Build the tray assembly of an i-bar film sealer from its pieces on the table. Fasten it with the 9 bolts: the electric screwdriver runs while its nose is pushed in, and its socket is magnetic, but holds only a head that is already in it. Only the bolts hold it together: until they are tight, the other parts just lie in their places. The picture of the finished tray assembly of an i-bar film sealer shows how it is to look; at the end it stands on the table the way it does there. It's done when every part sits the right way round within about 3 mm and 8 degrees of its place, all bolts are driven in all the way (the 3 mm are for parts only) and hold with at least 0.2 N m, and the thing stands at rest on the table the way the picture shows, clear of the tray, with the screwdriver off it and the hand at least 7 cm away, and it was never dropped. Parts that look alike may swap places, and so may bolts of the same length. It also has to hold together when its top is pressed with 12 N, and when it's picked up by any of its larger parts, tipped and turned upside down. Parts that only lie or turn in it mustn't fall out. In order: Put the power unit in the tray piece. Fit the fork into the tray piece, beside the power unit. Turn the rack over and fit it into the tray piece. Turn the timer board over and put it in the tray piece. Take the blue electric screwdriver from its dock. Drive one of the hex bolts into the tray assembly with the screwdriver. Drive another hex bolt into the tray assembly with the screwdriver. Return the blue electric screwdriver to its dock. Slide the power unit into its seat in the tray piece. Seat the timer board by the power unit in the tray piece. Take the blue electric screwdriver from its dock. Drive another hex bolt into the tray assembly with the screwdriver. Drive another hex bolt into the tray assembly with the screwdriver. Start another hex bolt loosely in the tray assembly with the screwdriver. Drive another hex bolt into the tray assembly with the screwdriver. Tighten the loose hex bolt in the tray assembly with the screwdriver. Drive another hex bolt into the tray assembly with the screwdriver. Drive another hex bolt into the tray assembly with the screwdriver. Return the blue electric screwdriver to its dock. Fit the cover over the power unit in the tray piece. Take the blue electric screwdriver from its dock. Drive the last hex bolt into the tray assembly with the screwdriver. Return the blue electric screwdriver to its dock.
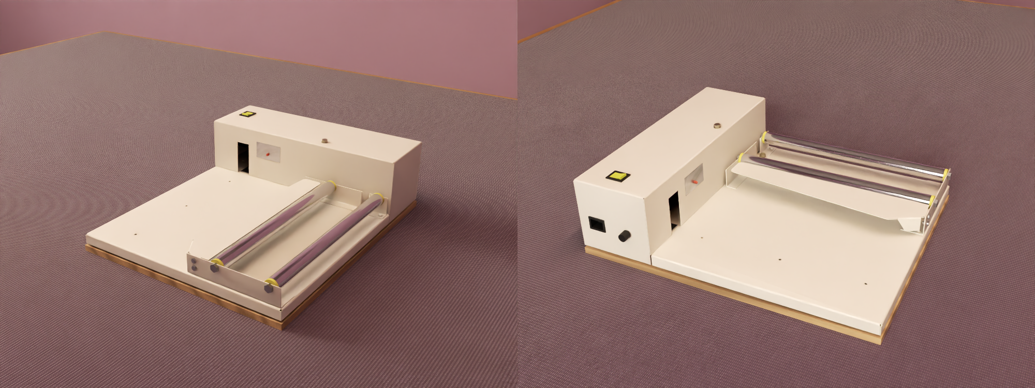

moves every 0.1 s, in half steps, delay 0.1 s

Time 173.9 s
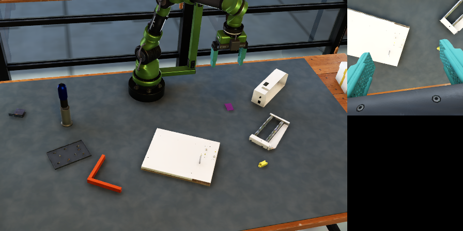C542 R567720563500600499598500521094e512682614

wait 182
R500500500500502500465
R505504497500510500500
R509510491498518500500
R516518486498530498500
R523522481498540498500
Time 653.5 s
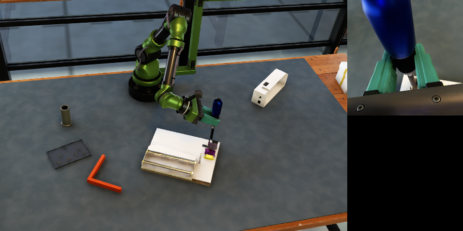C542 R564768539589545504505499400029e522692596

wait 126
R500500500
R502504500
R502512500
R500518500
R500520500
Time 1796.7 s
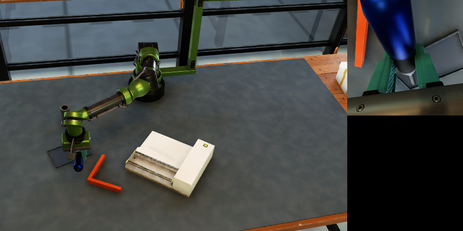C542 R435799512497599513402500483030e496738554

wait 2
R502492500
R504482499498498498500
R514468498499496496500
R527456498497492492500
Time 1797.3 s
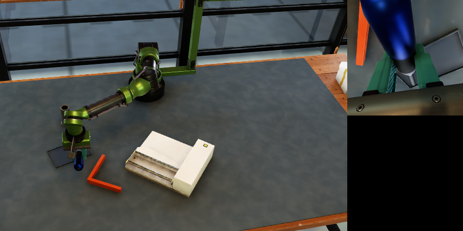C542 R436796512498599512402501482030e496735555

R541448496496486485500
R557444496495480479500
R572444494493476475500
R578446491490474472500
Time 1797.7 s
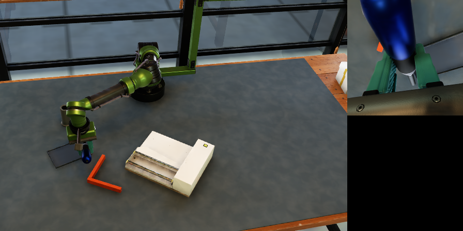C542 R446785511509599510406512469030e498725558

R584448490488472472500
R588450490488472472500e515460522
R591452489486472470500
R593454487482472469500
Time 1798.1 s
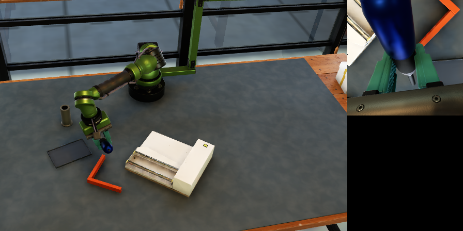C542 R465774509528596505418527449030e502715564

R592454489480472471500
R592456491480472471500
R591460489478472471500
R593462487476474470500
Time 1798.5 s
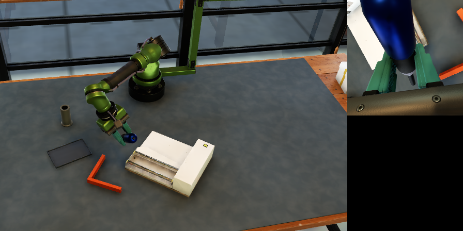C542 R485765507548587499439533428030e504707570

R595464487474474470500
R594466489472474472500e518484517
R594468489470476471500
R597470487470478471500
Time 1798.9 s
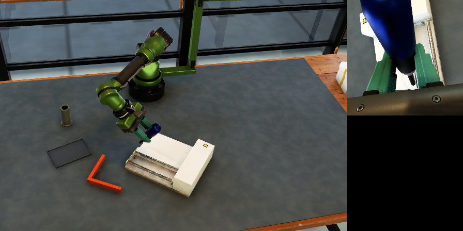C542 R506757504567574494462528412030e508703574

R595476487467480473500
R594482489467480473500
R582490491471484476500
R567502495475488480500
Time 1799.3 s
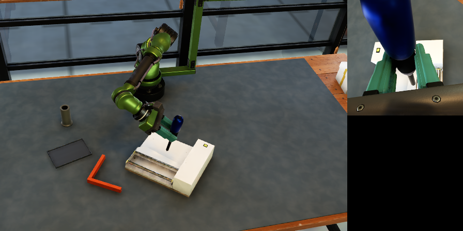C542 R528753502582556491481511402030e511702576

R547516499482492487500
R529526498489496492500e515512492
R512526500495498495500
R502522500
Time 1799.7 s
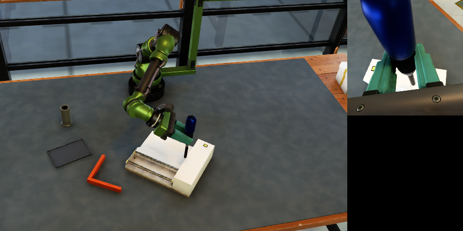C542 R537757501587548488487500401030e514704575

R500514500
hold
hold
hold
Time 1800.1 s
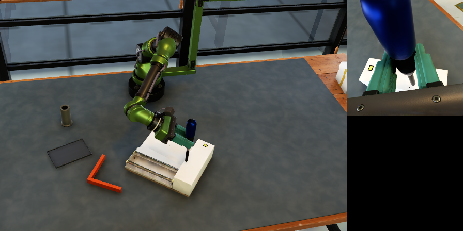C542 R537760502587547489487500401030e514704575

hold
hold
hold
hold
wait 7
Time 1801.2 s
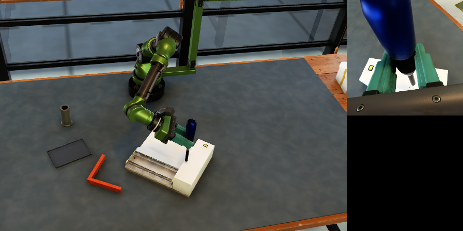C542 R537759502587547489487500401030e514704575

hold
hold
hold
hold
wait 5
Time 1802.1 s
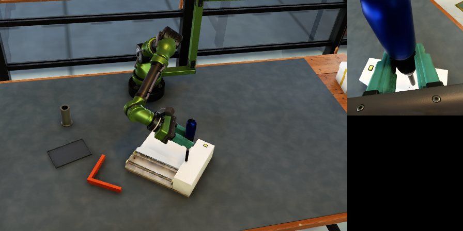C542 R537759502587547489487500401030e514704575

hold
hold
hold
hold
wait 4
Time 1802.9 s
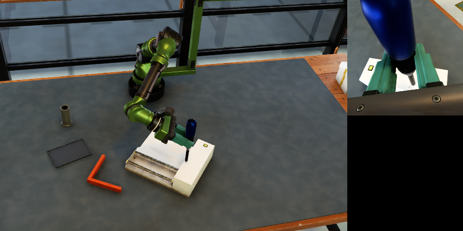C542 R537759502587547489487500401030e514704575

hold
hold
hold
hold
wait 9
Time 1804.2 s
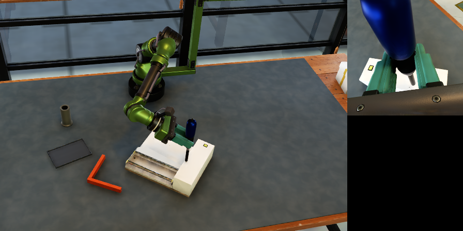C542 R537759502587547489487500401030e514704575

hold
hold
hold
hold
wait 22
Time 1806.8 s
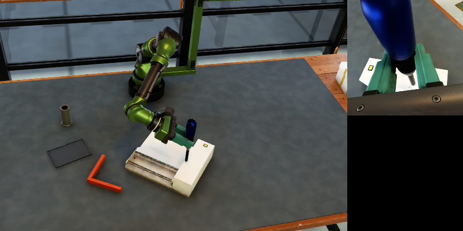C542 R537759502587547489487500401030e514704575

hold
hold
hold
hold
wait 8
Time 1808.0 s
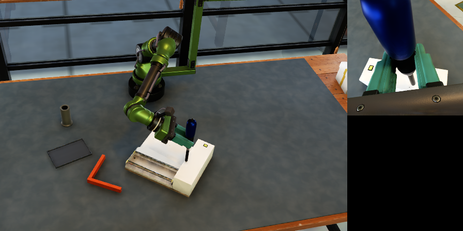C542 R537759502587547489487500401030e514704575

hold
hold
hold
hold
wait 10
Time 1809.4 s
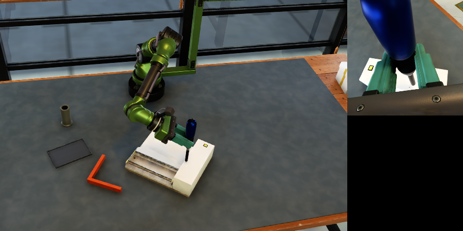C542 R537759502587547489487500401030e514704575

hold
hold
hold
hold
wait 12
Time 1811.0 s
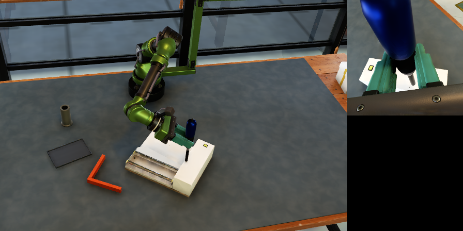C542 R537759502587547489487500401030e514704575

hold
hold
hold
hold
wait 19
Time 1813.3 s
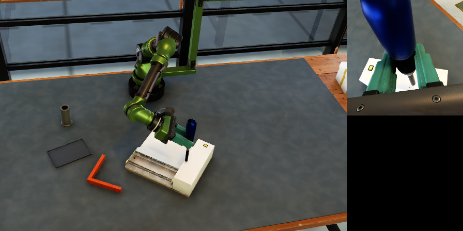C542 R537759502587547489487500401030e514704575

hold
hold
hold
hold
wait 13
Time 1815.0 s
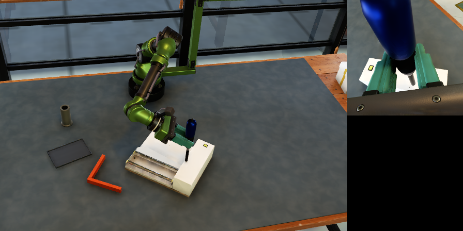C542 R537759502587547489487500401030e514704575

hold
hold
hold
hold
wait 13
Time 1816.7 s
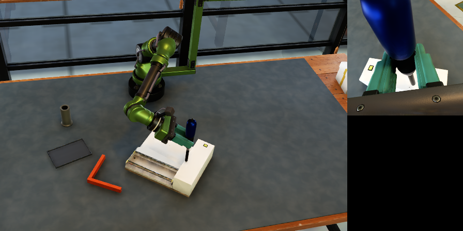C542 R537759502587547489487500401030e514704575

hold
hold
hold
hold
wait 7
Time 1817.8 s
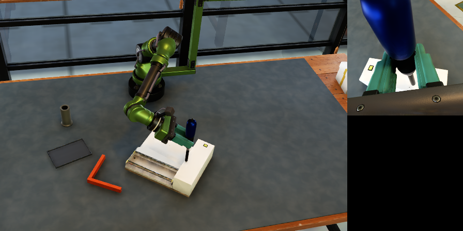C542 R537759502587547489487500401030e514704575

hold
hold
hold
hold
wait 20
